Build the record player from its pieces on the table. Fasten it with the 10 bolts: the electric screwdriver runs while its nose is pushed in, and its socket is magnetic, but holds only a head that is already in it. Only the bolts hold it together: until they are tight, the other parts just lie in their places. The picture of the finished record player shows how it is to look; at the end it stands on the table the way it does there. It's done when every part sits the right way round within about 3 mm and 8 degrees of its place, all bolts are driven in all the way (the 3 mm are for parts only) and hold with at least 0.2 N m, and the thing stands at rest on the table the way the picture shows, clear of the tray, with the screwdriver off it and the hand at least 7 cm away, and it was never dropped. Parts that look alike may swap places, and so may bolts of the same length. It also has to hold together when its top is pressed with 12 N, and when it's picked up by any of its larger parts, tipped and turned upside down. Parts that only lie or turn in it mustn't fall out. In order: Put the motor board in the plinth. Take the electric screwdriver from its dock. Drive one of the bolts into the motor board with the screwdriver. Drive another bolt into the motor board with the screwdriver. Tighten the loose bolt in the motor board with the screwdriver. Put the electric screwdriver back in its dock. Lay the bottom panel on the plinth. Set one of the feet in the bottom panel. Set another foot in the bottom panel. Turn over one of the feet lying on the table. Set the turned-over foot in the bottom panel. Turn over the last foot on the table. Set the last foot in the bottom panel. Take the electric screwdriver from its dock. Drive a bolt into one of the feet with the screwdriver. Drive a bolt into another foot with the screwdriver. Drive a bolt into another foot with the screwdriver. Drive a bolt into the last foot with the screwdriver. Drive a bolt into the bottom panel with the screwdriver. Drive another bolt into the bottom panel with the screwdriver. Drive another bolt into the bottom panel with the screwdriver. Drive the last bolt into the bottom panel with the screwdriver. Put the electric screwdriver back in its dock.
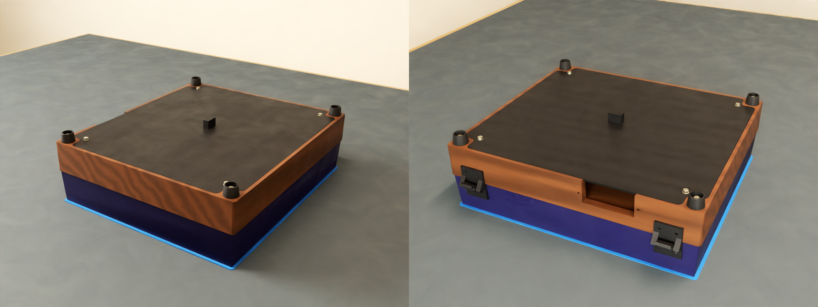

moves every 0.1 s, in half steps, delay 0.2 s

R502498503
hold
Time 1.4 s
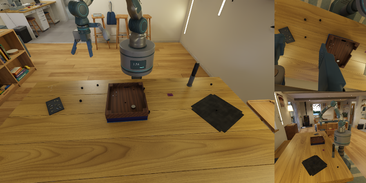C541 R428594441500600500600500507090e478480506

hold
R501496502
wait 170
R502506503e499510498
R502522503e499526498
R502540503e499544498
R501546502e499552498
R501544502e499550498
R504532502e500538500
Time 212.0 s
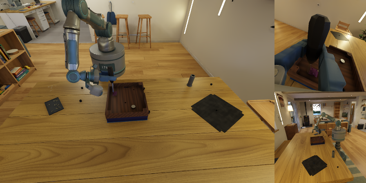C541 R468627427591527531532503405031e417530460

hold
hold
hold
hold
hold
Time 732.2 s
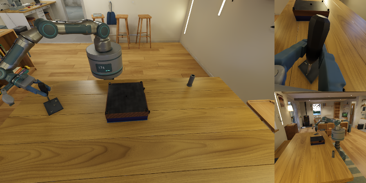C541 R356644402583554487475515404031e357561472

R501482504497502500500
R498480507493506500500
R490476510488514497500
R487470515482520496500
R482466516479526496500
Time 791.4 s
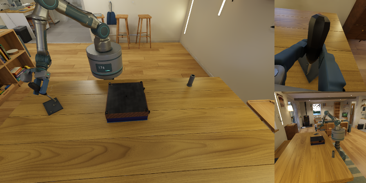C541 R341642401504553415402517506031e368522486

R510470500502510503500
R509472498501508502500
R506480501500506500500
hold
hold
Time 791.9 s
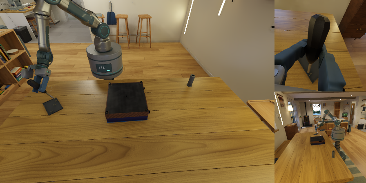C541 R343636400496554416402515514031e373516487

hold
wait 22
R500500503500502500500
R498508504
R493516508500502503500
R489520509
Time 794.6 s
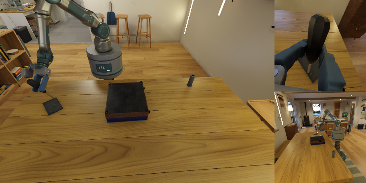C541 R343637400496554416402515515031e373517487

R490518510500502500500
R494516509
R498510507500502500500
R500506503
hold
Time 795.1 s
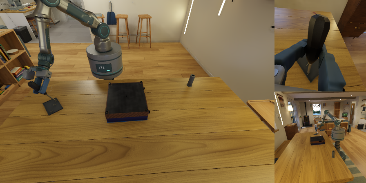C541 R340642402494554416402515516031e370521485

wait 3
R502496503
hold
R502498503
hold
R501500502
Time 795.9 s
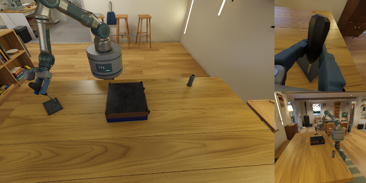C541 R340644402494554416402514517031e370521485

R501500502
R501500502
R501498502
hold
R502500503
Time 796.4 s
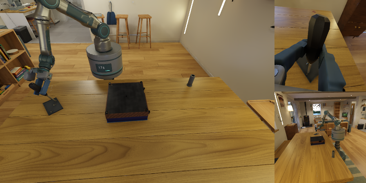C541 R340644402494554416402515517031e370522484

R502496503
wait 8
R503498500498498501500
R503498498498492501500
R506496495497484500500
R510496493497476500500
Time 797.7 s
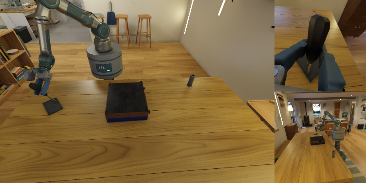C541 R340645402495555416402514515031e370522484

R511496491498472501500
R514496492498468501500
R515496493498466501500
R515496493497466500500
R515496493497468500500
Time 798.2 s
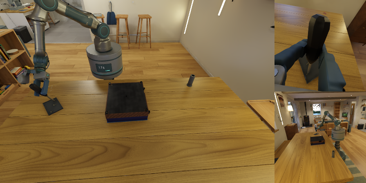C541 R343645399515554417401515492031e366525485

R516496495498468501500
R516496498498466501500
R516496498498466501500
R514496499497468500500
R517498499497468500500
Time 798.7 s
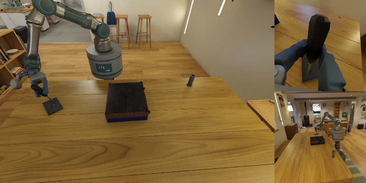C541 R347644397541554427409515461031e361532484

R517498502500468500500
R517496502498466501500
R517496502497466500500
R516496505497468500500
R515498506497468500500
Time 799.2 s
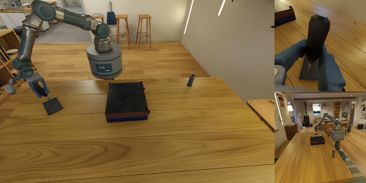C541 R350644397559554440423515438031e359538482

R516496508497468500500
R514496509498466501500
R514498509498466501500
R516498511499468498500
R514496512499468498500
